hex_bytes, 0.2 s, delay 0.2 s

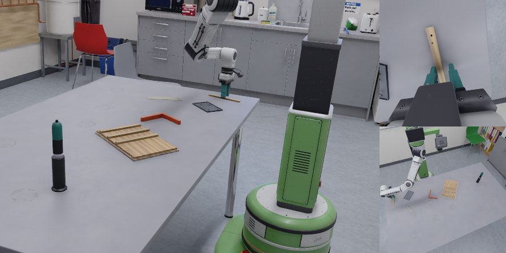R 243 658 2395, -1 100 0, 51 0 86, 30. Base. Camera 682, 2 34 94, 100 -7 0

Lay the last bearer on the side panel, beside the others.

8047D77F5800800800ADA800800800
